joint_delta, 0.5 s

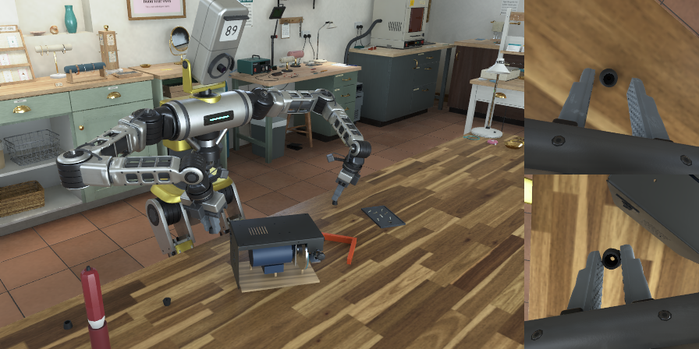R joints 76 67 -78 117 -78 82 -62, 359 -217 919, -12 32 -94, 94 35 0, 19. L joints 51 83 -76 102 -86 83 -139, 284 411 797, -32 -14 -94, -41 91 0, 34. Torso joints 383. Base. Camera 1279 -859 1531, -69 62 -38, 67 75 0

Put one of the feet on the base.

R517371509514473500653481 L492492494491495487497500 T510
